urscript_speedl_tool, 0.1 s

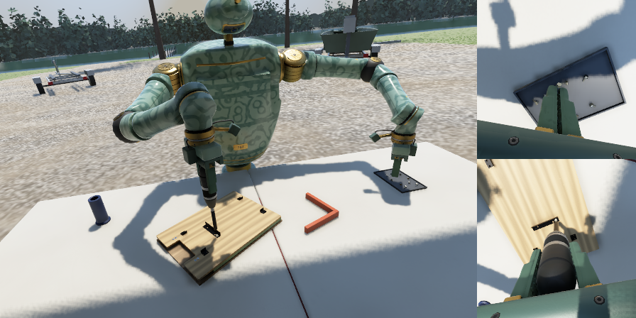R -108 340 565, -1 100 0, 55 0 -83, 35. L 512 491 799, 0 100 0, 49 1 87, 2. Base. Camera 534, -4 44 90, 100 9 0

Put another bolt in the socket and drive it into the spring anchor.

speedl(in_tool([0.000, 0.000, 0.000, 0.00, 0.00, 0.00]), a=5) # right
rq_move(254) # right
speedl(in_tool([0.193, -0.108, 0.016, 0.02, 0.55, -0.30]), a=5) # left
rq_move(255) # left
set_base([0.000, 0.000, 0.00])
